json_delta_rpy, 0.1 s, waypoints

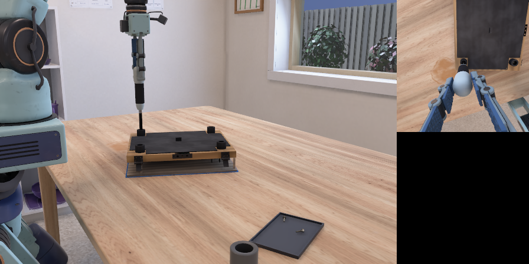R 422 321 267, 0 2 -100, -13 -99 -2, 35. Base. Camera -43 -867 375, 48 84 -24, 87 -50 -1

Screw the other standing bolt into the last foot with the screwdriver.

{"arm": {"position": {"x": 0.0, "y": 0.0, "z": -3.0}, "grip": 0.00}, "base": {"forward": -0.2, "left": -0.1, "turn_left": 0.0}}
